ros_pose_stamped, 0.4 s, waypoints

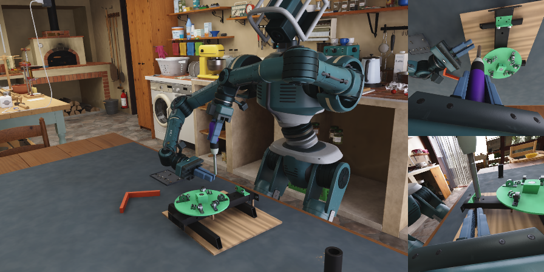R 367 -90 97, -25 94 -22, 97 26 2, 7. L 376 -59 252, 31 -14 -94, 41 91 0, 29. Base. Camera 1094 800 584, -60 -75 -28, -77 63 -5
right_pose: {position: {x: 0.3667, y: -0.0901, z: 0.0972}, orientation: {x: -0.469, y: -0.623, z: -0.387, w: 0.492}}
right_gripper: {position: 0.0072}
left_pose: {position: {x: 0.3762, y: -0.0585, z: 0.2521}, orientation: {x: 0.208, y: 0.963, z: -0.036, w: 0.168}}
left_gripper: {position: 0.0294}
base: {forward: 0.0000, left: 0.0000, turn_left: 0.000}

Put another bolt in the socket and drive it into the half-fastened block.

right_pose: {position: {x: 0.3733, y: -0.1604, z: 0.1077}, orientation: {x: -0.420, y: -0.746, z: -0.365, w: 0.367}}
right_gripper: {position: 0.0086}
left_pose: {position: {x: 0.4395, y: -0.0270, z: 0.2619}, orientation: {x: 0.207, y: 0.962, z: -0.034, w: 0.171}}
left_gripper: {position: 0.0000}
base: {forward: 0.0000, left: 0.0002, turn_left: 0.000}
